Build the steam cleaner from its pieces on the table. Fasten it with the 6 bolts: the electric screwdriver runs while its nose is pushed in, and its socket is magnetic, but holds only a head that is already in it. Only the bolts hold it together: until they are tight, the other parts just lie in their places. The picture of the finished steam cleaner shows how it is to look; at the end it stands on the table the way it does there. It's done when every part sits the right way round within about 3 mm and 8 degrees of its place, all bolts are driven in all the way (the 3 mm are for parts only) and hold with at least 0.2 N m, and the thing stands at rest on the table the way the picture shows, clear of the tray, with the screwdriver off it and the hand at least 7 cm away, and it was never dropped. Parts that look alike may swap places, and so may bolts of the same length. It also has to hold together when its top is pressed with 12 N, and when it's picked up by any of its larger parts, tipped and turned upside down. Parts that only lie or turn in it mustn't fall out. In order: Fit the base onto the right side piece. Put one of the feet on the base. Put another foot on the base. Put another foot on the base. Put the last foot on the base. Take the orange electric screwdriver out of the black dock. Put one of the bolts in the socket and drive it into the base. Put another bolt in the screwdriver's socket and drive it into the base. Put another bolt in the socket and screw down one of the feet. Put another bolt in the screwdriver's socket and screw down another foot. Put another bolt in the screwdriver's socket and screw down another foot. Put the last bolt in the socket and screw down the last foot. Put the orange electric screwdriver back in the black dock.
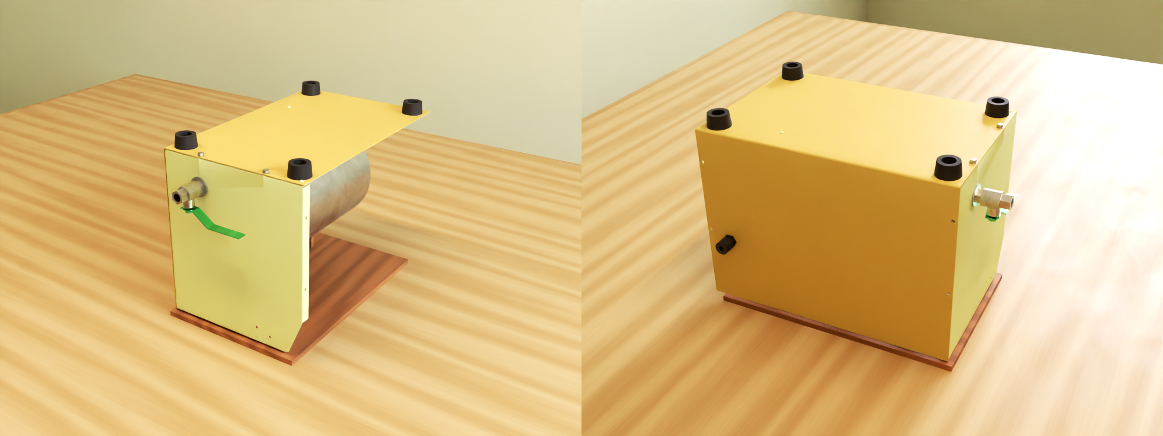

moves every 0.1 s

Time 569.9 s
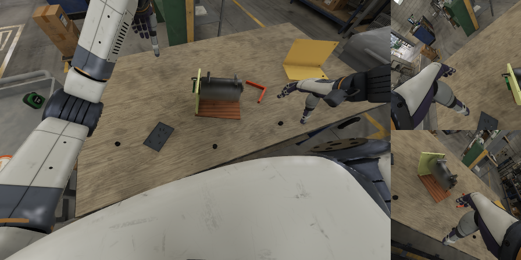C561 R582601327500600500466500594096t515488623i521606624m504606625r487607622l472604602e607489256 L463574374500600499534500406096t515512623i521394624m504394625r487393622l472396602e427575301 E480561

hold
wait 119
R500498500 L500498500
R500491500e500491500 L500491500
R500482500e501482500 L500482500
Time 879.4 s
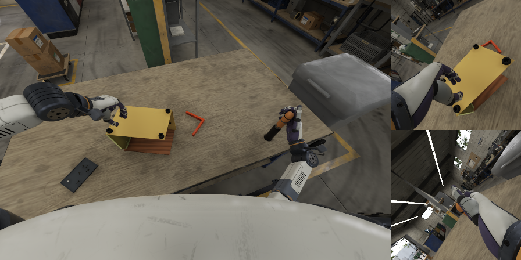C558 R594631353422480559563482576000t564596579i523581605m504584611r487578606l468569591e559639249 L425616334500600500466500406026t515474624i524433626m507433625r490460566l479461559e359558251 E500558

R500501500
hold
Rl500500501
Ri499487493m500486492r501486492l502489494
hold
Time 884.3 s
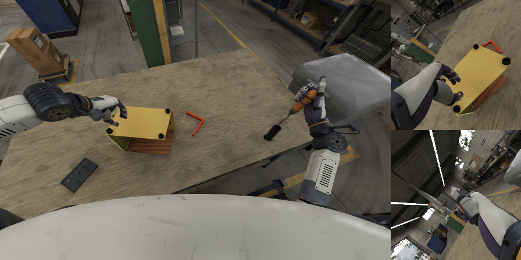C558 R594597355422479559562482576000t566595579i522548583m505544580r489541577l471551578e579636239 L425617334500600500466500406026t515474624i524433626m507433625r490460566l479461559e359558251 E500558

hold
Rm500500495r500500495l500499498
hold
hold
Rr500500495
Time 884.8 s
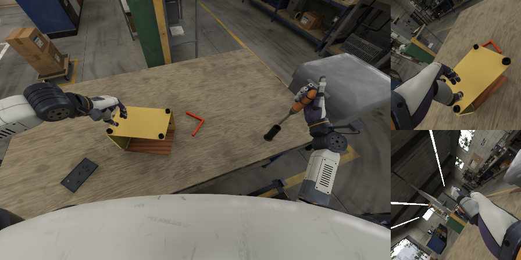C558 R594597355422479559562482576000t566595579i522548583m505544579r489540576l470550578e579636239 L425617334500600500466500406026t515474624i524433626m507433625r490460566l479461559e359558251 E500558

Rm500500495
hold
Ri500498496
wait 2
Rr500500495
Rm500500495
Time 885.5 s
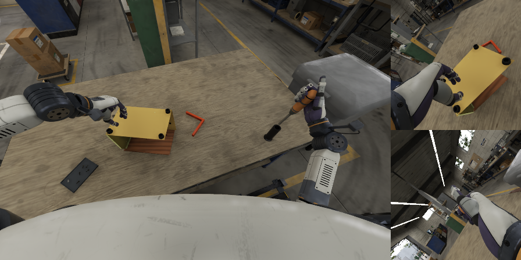C558 R594597355422479559562482576000t566595579i522547582m505543579r489540576l470550578e579636239 L425617334500600500466500406026t515474624i524433626m507433625r490460566l479461559e359558251 E500558

hold
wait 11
R499493500
R499484500
R500476500
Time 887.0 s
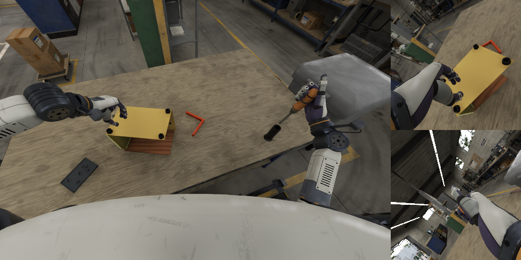C558 R594594355422479559562482576000t566595579i522547582m505543579r489540576l470550578e581635239 L425617334500600500466500406026t515474624i524433626m507433625r490460566l479461559e359558251 E500558

R500474500
R499480500m500500494
R499490500
hold
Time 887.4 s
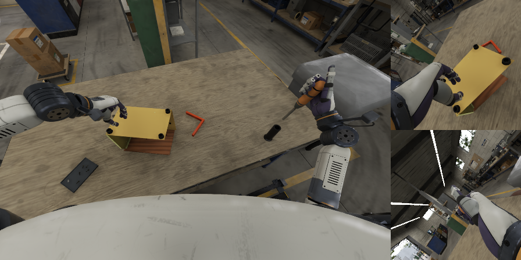C558 R593587355422479559562482576000t566595579i522547582m505543579r489540576l470550578e586634239 L425617334500600500466500406026t515474624i524433626m507433625r490460566l479461559e359558251 E500558

Rr500500495l500499499
hold
hold
Ri500499496l501499498 B500500502
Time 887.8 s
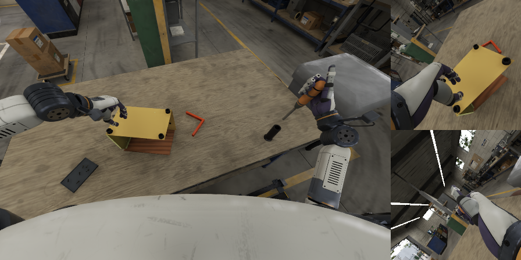C558 R594587355422479559562482576000t566595579i522547582m505543579r489539576l470549578e586634239 L425617334500600500466500406026t515474624i524433626m507433625r490460566l479461559e359558251 E500558

B499501511
Rm500500494 B499503527
B499505544
B498506558
